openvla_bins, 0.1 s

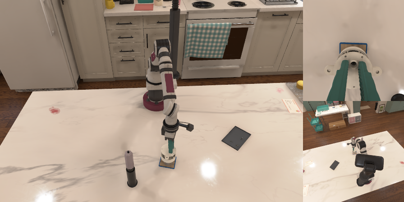R 92 222 1070, 6 78 63, -28 62 -74, 17. Camera 964, -2 -77 -64

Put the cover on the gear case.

128 128 128 128 129 127 0
